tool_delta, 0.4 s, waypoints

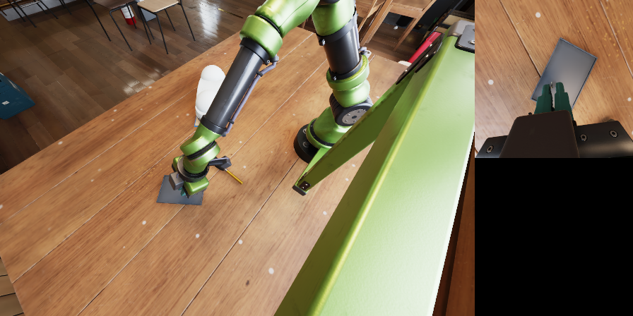R -155 452 140, -40 92 -8, -53 -16 83, 9. Camera 527, 0 88 47, 100 0 0

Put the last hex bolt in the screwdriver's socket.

R496497515506498534501
